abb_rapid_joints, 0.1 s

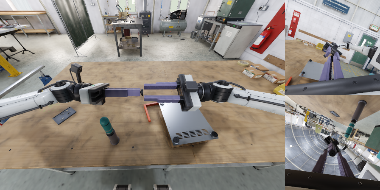R joints 81 61 -96 115 5 37 -123, 398 -18 301, 0 100 0, -97 0 -26, 38. L joints 71 62 -84 115 -5 37 -70, 399 19 301, 1 -100 0, -86 -1 50, 8. Torso joints 324. Base. Head 0 45. Camera 151 0 535, 71 0 -71, 0 -100 0
T_ROB_R: MoveAbsJ [81.0,61.4,-95.9,115.0,4.7,36.7,-123.1], vmax, fine, tool0;
T_ROB_R: g_MoveTo 37.8;
T_ROB_L: MoveAbsJ [71.4,62.0,-84.2,115.4,-4.8,36.6,-69.5], vmax, fine, tool0;
T_ROB_L: g_MoveTo 7.7;
Set_torso [323.6];
Set_base [0.0,0.0,0.0];
Set_head [0.0,45.1];

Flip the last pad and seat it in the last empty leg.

T_ROB_R: MoveAbsJ [80.8,60.6,-95.7,115.1,4.8,35.6,-123.1], vmax, fine, tool0;
T_ROB_L: g_MoveTo 0.0;
Set_base [-0.3,0.0,0.0];
